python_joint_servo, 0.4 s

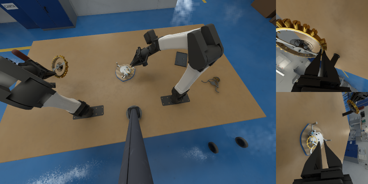R joints 23 5 123 19 41 54, 313 -31 112, 3 83 -56, 28 53 80, 13. L joints -53 -7 118 44 53 -5, 312 471 123, 68 -9 -73, -44 75 -50, 5. Camera -103 -9 621, 38 -6 -92, -15 -99 0
right.servo_j([0.395, 0.096, 2.150, 0.340, 0.723, 0.951])
right.gripper.move(0.013)
left.servo_j([-0.926, -0.119, 2.060, 0.768, 0.931, -0.093])
left.gripper.move(0.005)

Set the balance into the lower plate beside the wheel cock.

right.servo_j([0.465, 0.031, 2.225, 0.013, 0.727, 0.773])
left.servo_j([-0.727, -0.261, 2.159, 0.751, 0.858, 0.209])
left.gripper.move(0.000)
